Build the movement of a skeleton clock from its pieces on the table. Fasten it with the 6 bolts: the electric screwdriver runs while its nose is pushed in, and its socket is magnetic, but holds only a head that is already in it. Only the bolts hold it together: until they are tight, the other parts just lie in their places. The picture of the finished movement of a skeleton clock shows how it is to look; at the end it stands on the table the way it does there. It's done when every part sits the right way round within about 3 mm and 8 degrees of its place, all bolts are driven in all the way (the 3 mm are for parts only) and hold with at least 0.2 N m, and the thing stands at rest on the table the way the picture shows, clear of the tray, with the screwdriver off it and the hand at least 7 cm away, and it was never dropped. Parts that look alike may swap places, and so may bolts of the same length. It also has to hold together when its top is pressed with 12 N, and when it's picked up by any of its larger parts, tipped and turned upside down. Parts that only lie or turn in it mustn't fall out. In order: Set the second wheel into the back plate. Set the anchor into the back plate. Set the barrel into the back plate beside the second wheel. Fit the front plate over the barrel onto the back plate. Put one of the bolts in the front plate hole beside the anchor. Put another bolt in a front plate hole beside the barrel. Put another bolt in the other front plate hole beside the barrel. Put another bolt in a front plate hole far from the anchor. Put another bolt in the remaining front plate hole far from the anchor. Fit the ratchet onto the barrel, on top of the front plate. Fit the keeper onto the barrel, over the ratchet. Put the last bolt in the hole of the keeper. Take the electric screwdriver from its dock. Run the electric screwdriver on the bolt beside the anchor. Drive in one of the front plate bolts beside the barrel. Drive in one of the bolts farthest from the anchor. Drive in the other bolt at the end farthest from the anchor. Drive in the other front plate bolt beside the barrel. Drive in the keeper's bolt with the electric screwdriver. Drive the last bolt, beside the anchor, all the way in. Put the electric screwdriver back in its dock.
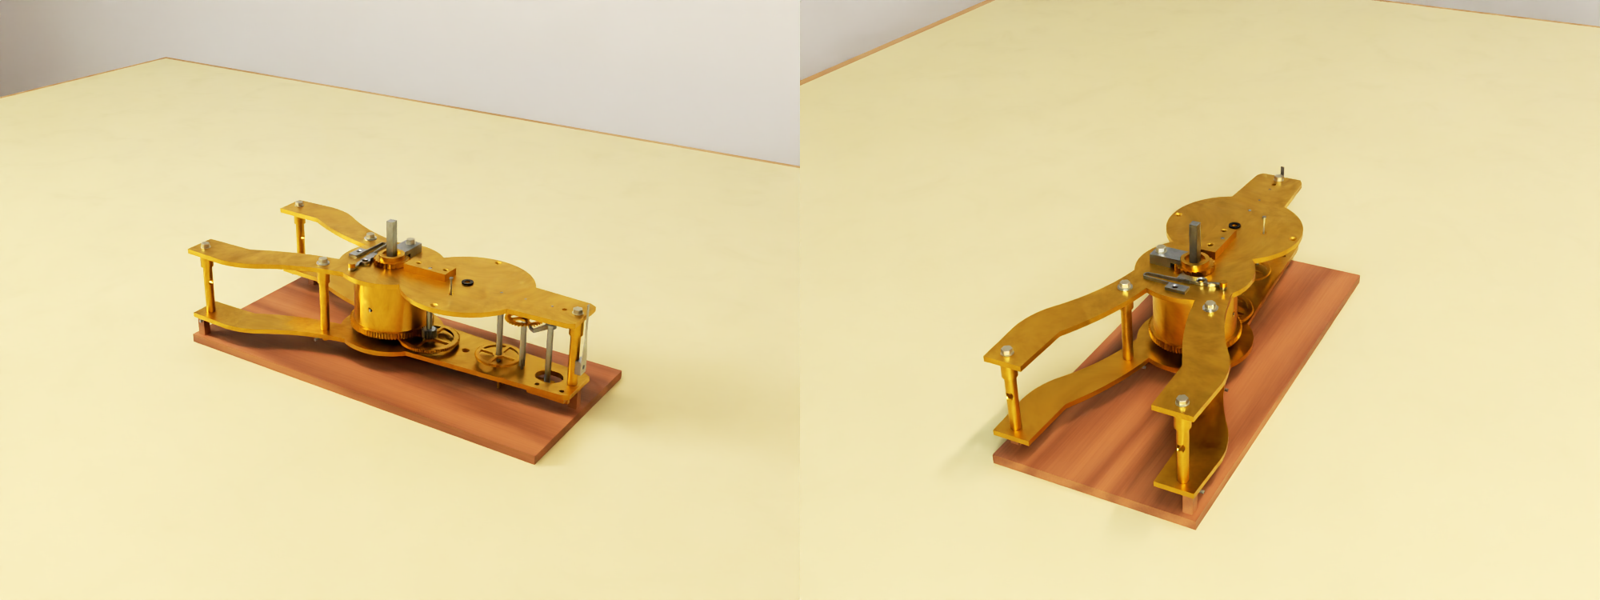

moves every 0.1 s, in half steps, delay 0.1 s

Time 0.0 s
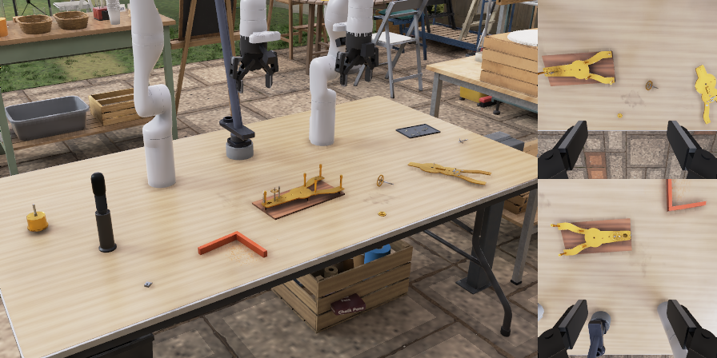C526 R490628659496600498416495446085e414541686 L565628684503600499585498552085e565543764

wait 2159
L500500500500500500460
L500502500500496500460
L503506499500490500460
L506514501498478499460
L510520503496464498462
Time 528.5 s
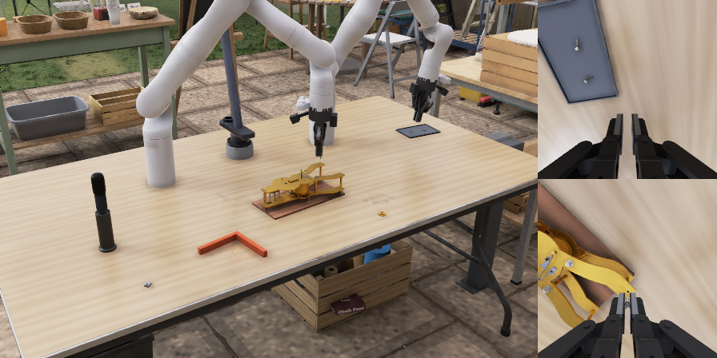C526 R535690693502600504515496599005e474565684 L642693789485599494525498403010e606558769

L558516582504502484500
L551518574503502486500
L543514561505502487500
L529510540503502490500
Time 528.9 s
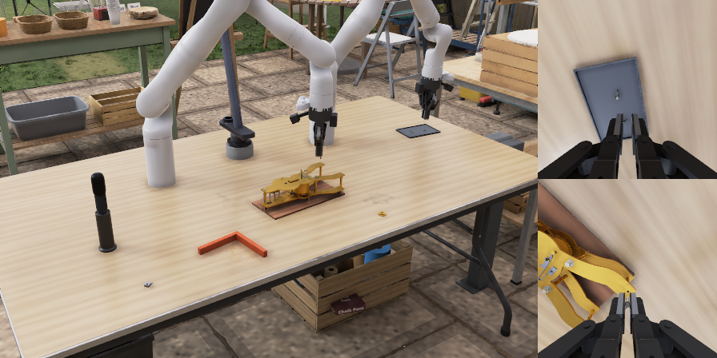C526 R535690693502600504515496599005e474565684 L653697806495600497523498403010e612561777

L517506520
L507502508
hold
hold
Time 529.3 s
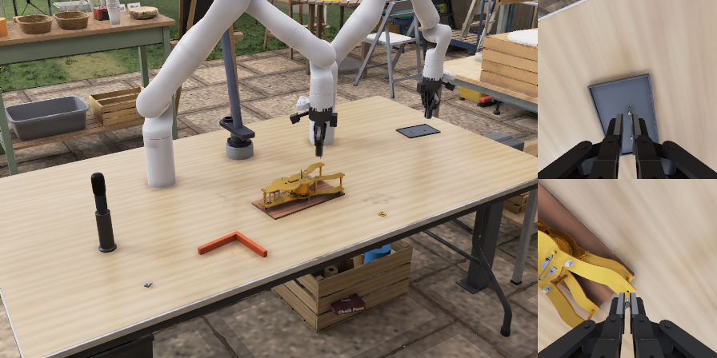C526 R535690693501600504515496599005e474565684 L655698808497600497522498403010e613562779

hold
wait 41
R500504500
R502510501
R502516501
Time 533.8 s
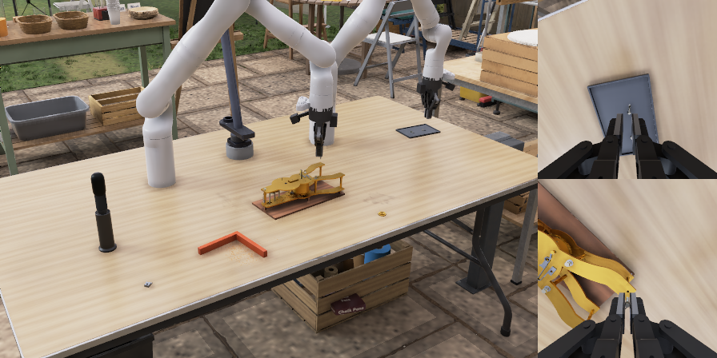C526 R536691693502600504515496599005e474565684 L655698808497600497522498403010e613562779

R501516503
R501514503
R502508501
R500504500
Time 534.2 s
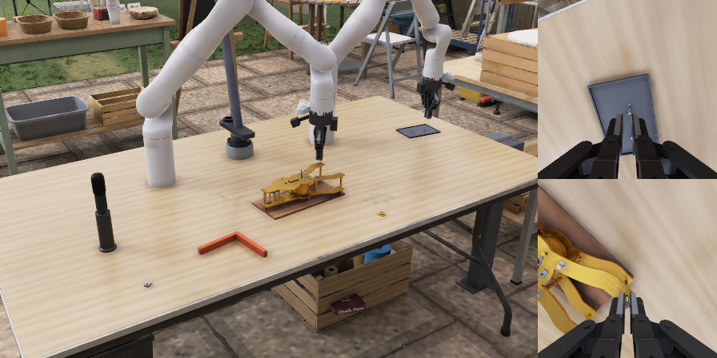C526 R536694693501600504515496599005e476566684 L655698808497600497522498403010e613562779

R500504500
R500504500
R500504500
hold
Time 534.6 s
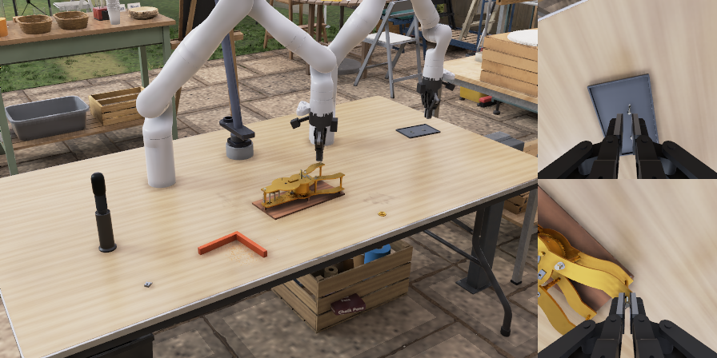C526 R536695693502600504515496599005e476567684 L655698808497600497522498403010e613562779

R500504500
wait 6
R498504499
hold
hold
hold
hold
R499504497
hold
hold
hold
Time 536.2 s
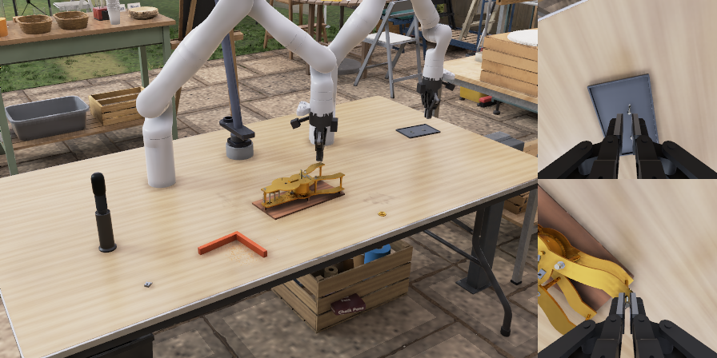C526 R536695693502600504515496599005e476567684 L655698808497600497522498403010e613562779

R500504500
hold
R497504501
hold
R496506498
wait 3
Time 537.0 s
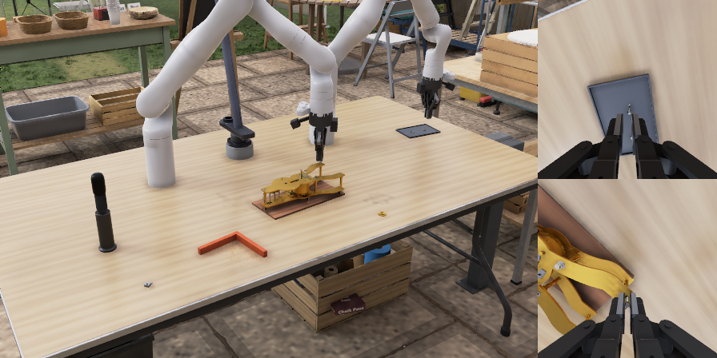C526 R536695693502600504515496599005e476566684 L655698808497600497522498403010e613562779

R498506499
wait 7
R496506498
hold
hold
hold
R499506497
R499504497
hold
hold
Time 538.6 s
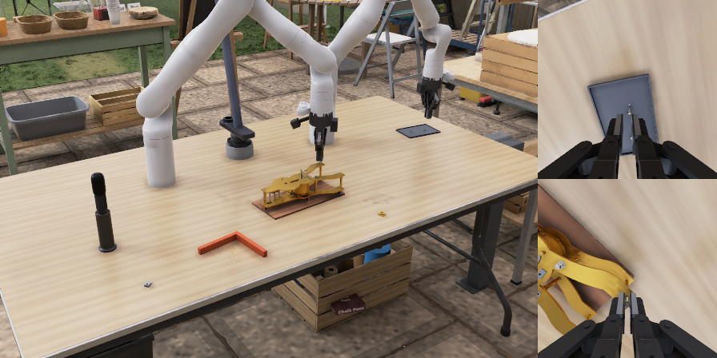C526 R536695693502600504515496599005e476567684 L655698808497600497522498403010e613562779

R500504500
hold
R499504502
hold
R496504503
hold
R496504500
hold
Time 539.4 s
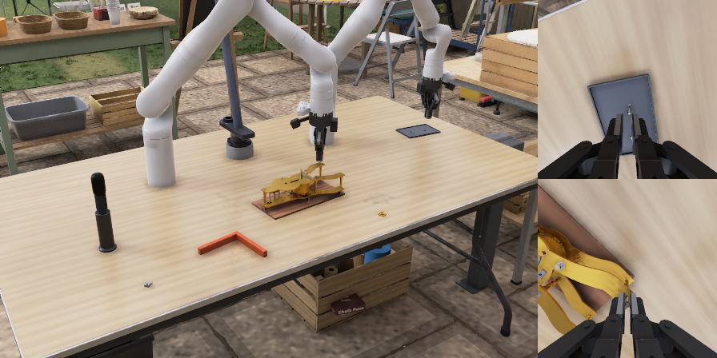C526 R536695693502600504515496599005e476566685 L655698808497600497522498403010e613562779

R498504499
hold
hold
hold
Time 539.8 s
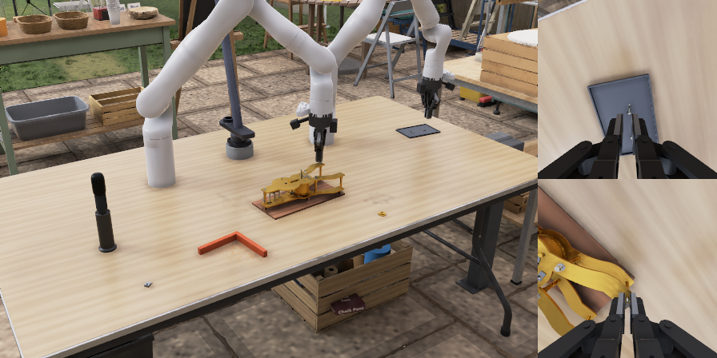C526 R536695693501600504515496599005e477567684 L655698808497600497522498403010e613562779

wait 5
R500502500
R500504500
hold
R500504500
hold
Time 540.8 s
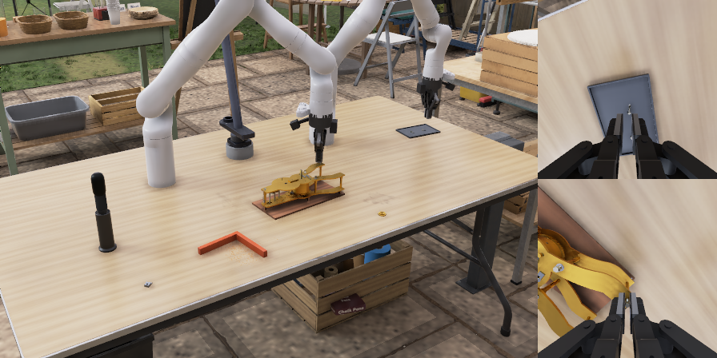C526 R536696693502600504515496599005e477567684 L655698808497600497522498403010e613562779

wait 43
R501500498500500500514
R501500498500500500505
hold
R500500500
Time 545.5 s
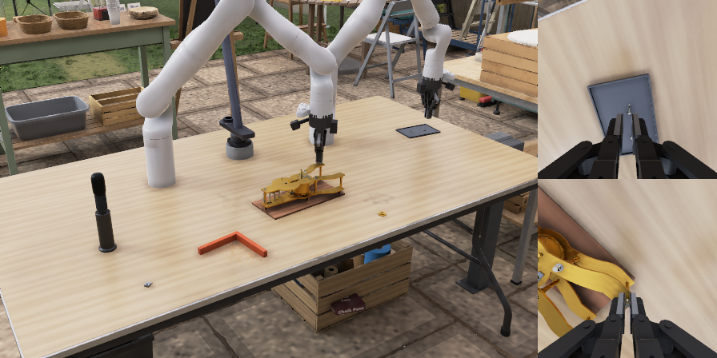C526 R536696693501600504515496599008e477567684 L655698808497600497522498403010e613562779

hold
hold
hold
R502494501 L500506500500502500500
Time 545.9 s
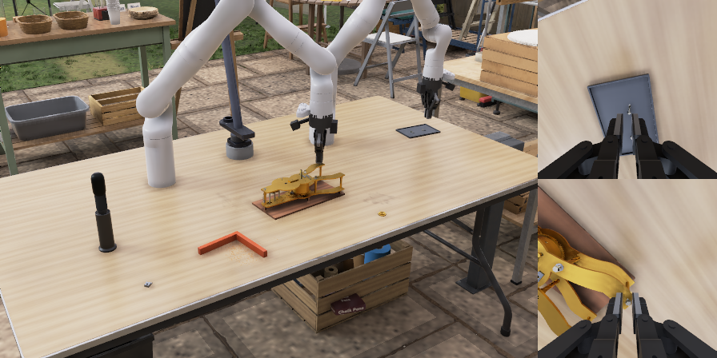C526 R536696693501600504515496599011e477567684 L655698808497600497522498403010e613562779

R502488501 L499514497500504500500
R500478500 L497526496500508500500
R497470501 L499534497501510498500
R498464499 L500538500500510500500
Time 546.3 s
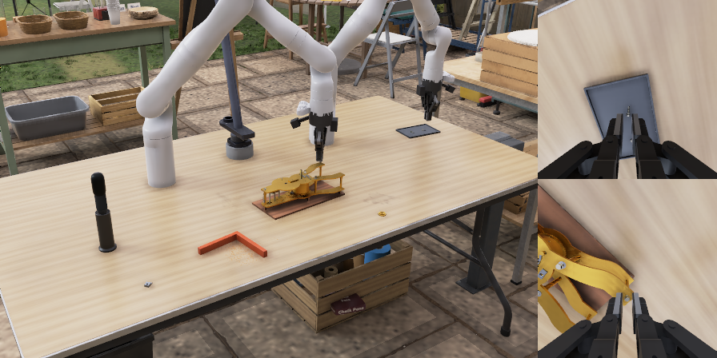C526 R536694693501600504515496599011e476566684 L655701808497600497519498402010e614563779

R498464499 L501536498500510500500
R498474499 L500530500
R502482501 L500522496
L501516498
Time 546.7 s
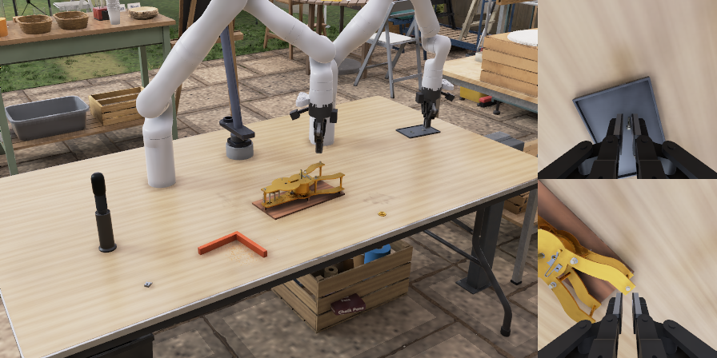C526 R536686693502600504515496599011e472563685 L654708807497600498513498401010e619567781

R500498500 L499512497500502500500
L500508500
L500506500
hold
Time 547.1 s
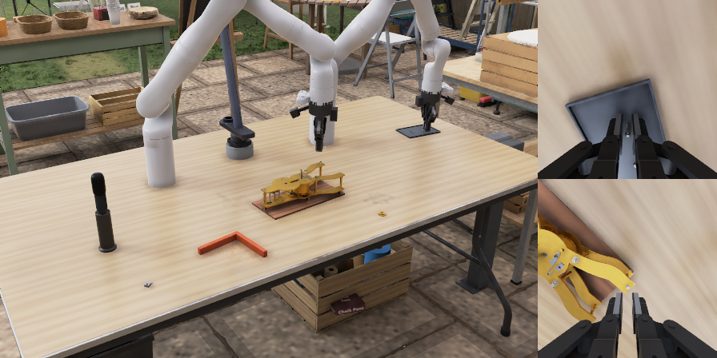C526 R535686693502600504515496599011e472563685 L655711807497600498512498401010e621568782

hold
L500504500500500500495
L500504500500500500495
L500504500500500500495
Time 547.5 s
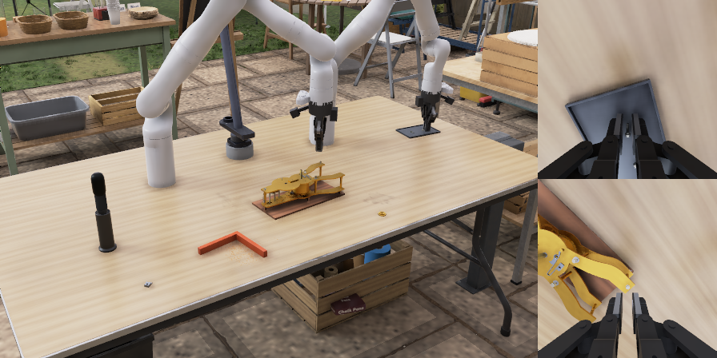C526 R535686693501600504515496599011e472563685 L655711807497600498512498401004e621568782

L500498500
hold
hold
L500504500
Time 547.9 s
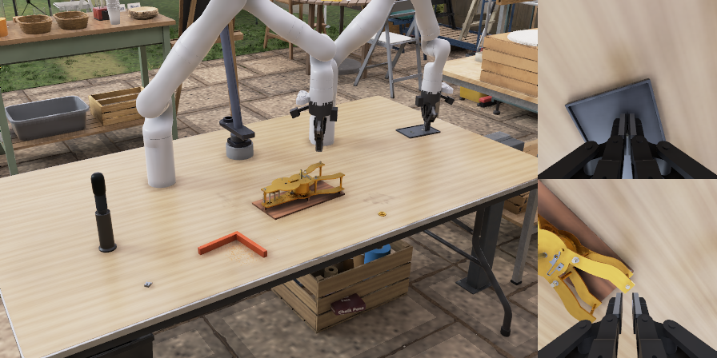C526 R535686693501600504515496599011e472563685 L655711807497600498512498401002e620568782

L500504500
hold
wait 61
R502500501500498500505
R507498504499494497500 L498496499
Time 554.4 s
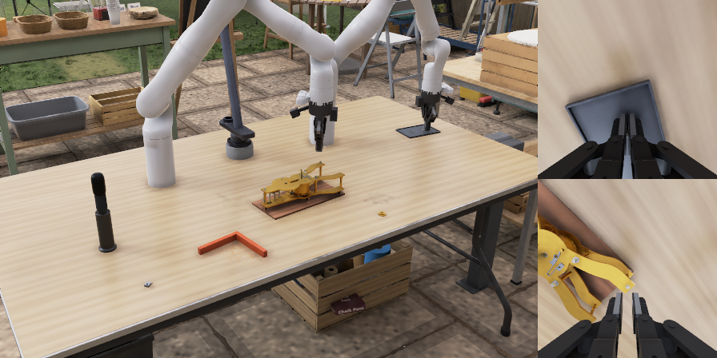C526 R535686693501600504515496599011e472563685 L655711807498600498512498401002e621568782

R515494506498486495500 L496488498
R528488510499476488500 L495476493499498502500
R543482513499466484497 L489468483500496504500
R553476514501456480500 L476468465499494511500
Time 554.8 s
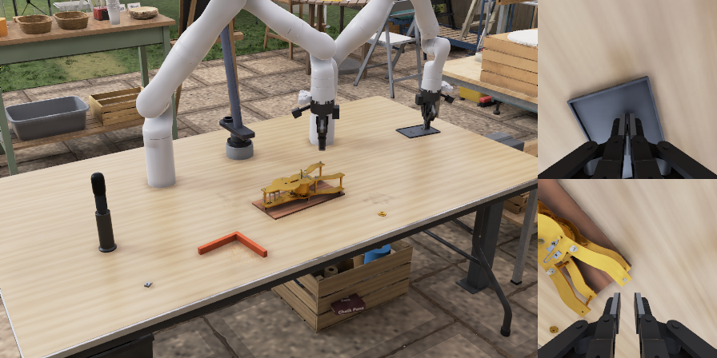C526 R539685694505600504505496600016e472563685 L654708807497600498513498401002e619566781

R561474516502450479500e496504464 L459472449499490515500
R562474515504450479500 L449476437497486519500
R557478516506450480500 L444480430496484521500
R559476517508452480500e508526429 L443480427495484522500
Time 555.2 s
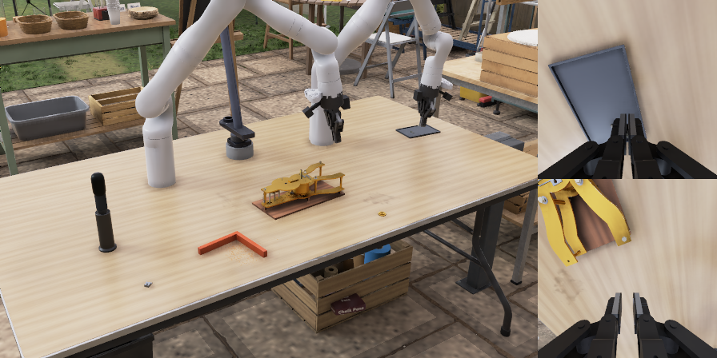C526 R552680696517598509470496595013e471564679 L646702797488599495520498402002e614563773

R561476518512452481500e515544406 L442478425494486524500
R557482516514454482500 L438480420493484526500
R550490517513460484500 L434484416492484525500
R538502518510470489500e525546457 L435486417490484524500e494502472
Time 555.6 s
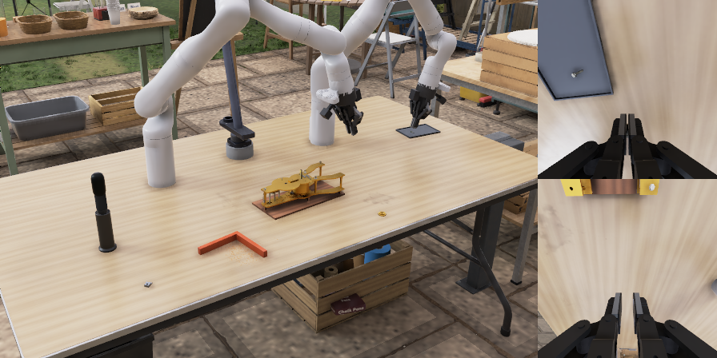C526 R565675699525594524438497578013e474571663 L634697780472596489532499405002e611562765

R527510517505480494500 L436486419490482524500
R517514511504490497500 L433482420490482524500
R509512509 L429480420488482523500
R502508505 L430478418488484523500
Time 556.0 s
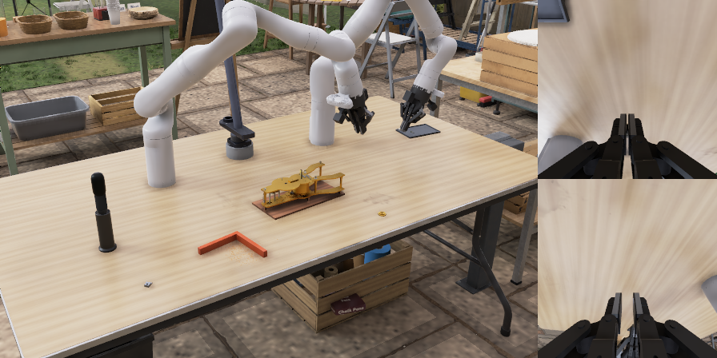C526 R572677703525591532425497567013e479579657 L621694763459589479544499410002e609562760

L433480417486484522500
R500500500 L434482414486482522500
L434484414486482522500
L434484416484482521500
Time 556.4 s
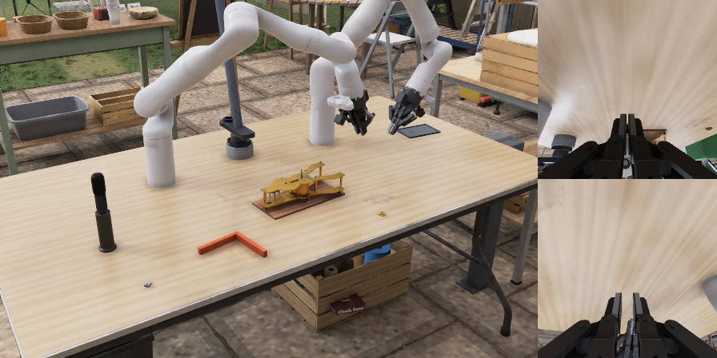C526 R572678703525591533425497566013e480580658 L605689743448577464556500417002e607561757

L434482418484482518500
L434478418484482518500
L434476418484482518500
L441480424484484517500
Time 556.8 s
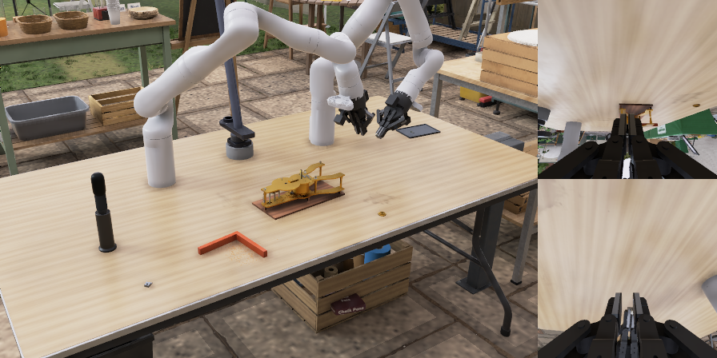C526 R572678703525591533425497567013e480580657 L593685728443566451565500424002e607562756

L449484433485486515500
L462490451487488511500
L475494469492492507500
L490496486495496502500
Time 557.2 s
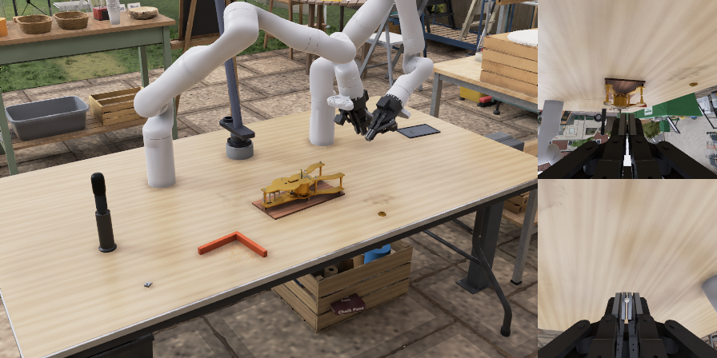C526 R572678703525591533425497567013e480580658 L582682714442555440572500431002e608563754

hold
L501500498
hold
hold
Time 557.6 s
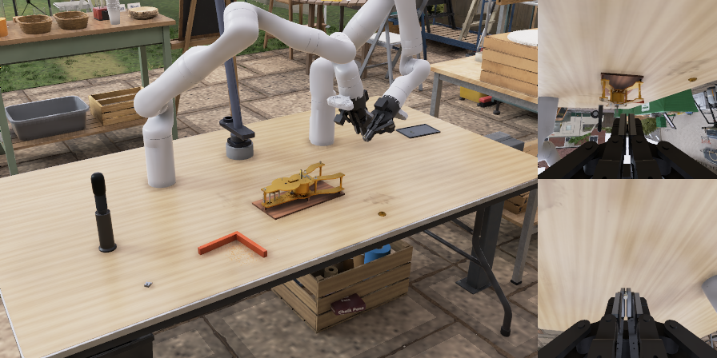C526 R572678703525591533425497567013e480580657 L580681712443553438573500432002e608563754

hold
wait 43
R500502500501500498500
R503506499
R504512500501500498500
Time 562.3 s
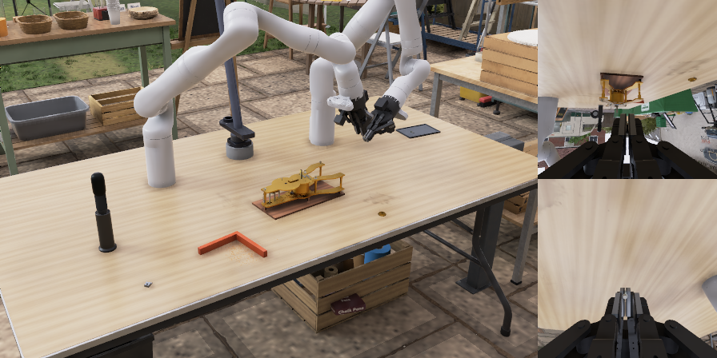C526 R573679703526591533425497567013e480580657 L580681712443553437573499432002e608564754

R506516501501500498500
R505518503
R505516503
R503512504
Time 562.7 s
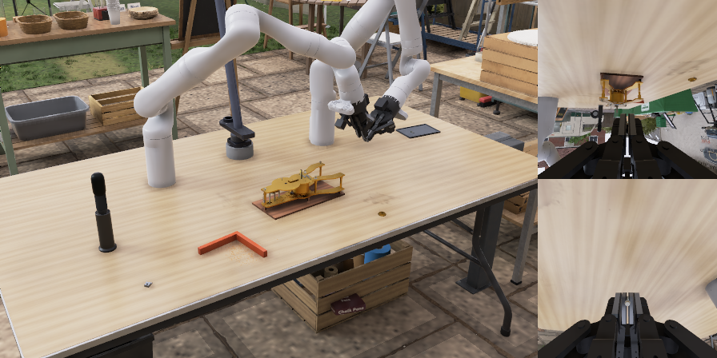C526 R574682704527590533425497566013e481581657 L580681712443553437573499432002e608564754

R504506502
hold
hold
hold
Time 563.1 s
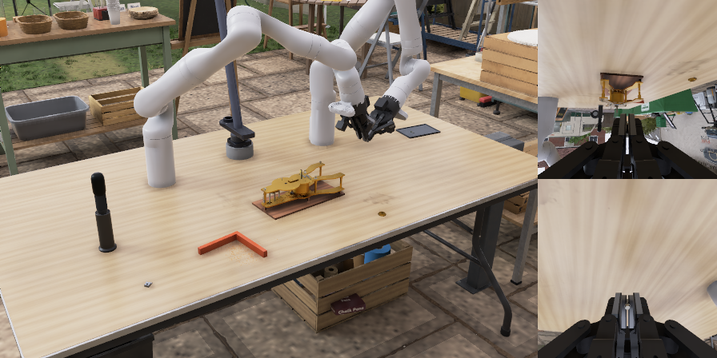C526 R574683704527590533425497566013e482582657 L580681712443553437573499432002e608563754

R501500498500500500487
hold
R500500500
hold
hold
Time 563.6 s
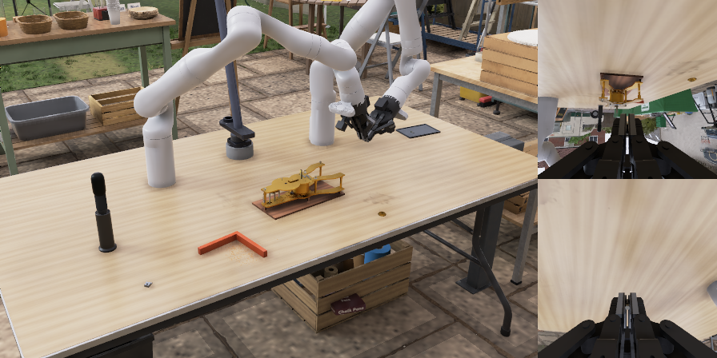C526 R574683704527590533425497566006e482582657 L581681712443553437573499432002e608564754

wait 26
L500500500500500500504
hold
hold
hold
L502498501
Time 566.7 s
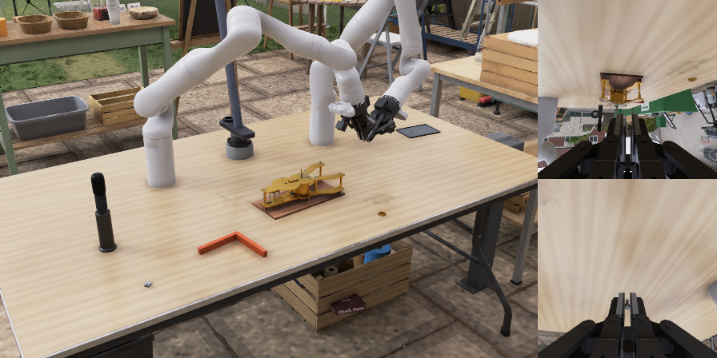C526 R574683704527590533425497566006e482582657 L580681712443553437573499432010e608564754

R498496499 L504496505
R496490495 L509492509
R490486486497496501500 L515488515503500499500
R483488476495490504500 L517484516507500495500
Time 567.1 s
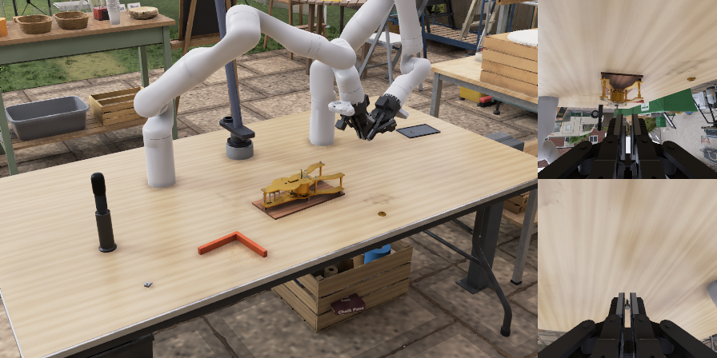C526 R574681703527591533425498566006e481582657 L582680713443553438573500432010e608563754

R474492459490480511500 L515484515515500485500
R467498447486474513500 L508486511520502479500
R463508438482470513500 L503490504527502474500e384444502
R462514435479468514500 L496494498531500471500e370448498
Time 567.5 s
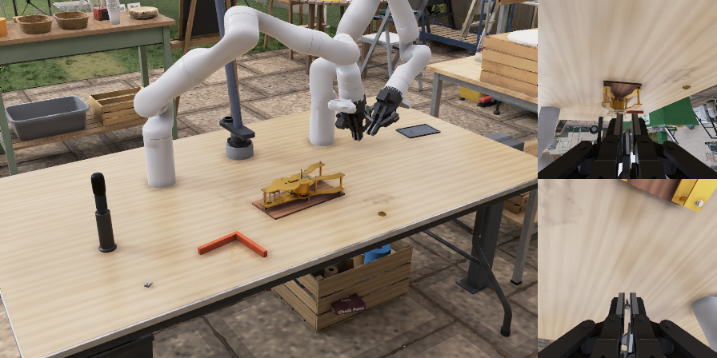C526 R568680693516594529416498554006e480582655 L584677716449566445573499432010e596555757

R464514439480470512500 L496496495528500472500e377458501
R470512448483474511500 L496496495525500474500e400472506
R474512455484478510500 L496498495523500478500
R475512458485478508500 L495498497523500478500e427484514
